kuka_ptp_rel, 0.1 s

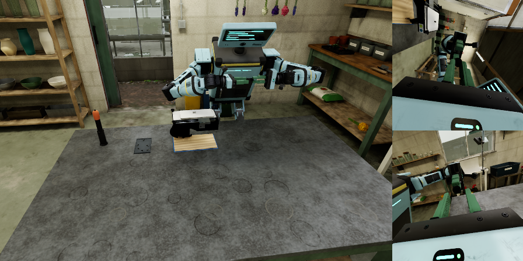R joints 92 46 -50 116 -45 39 -48, 453 -35 1119, -3 100 0, 100 3 0, 37. L joints 115 53 -79 120 -18 22 19, 449 21 1120, 3 -100 0, 0 0 100, 14. Torso joints 367. Base. Camera 1706 -428 1593, -84 7 -54, 8 100 0

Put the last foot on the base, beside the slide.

R: PTP_REL {A1 -0.44, A2 -0.29, A3 0.23, A4 -0.02, A5 0.08, A6 -0.25, A7 -0.46}
L: GRIP(9.8)
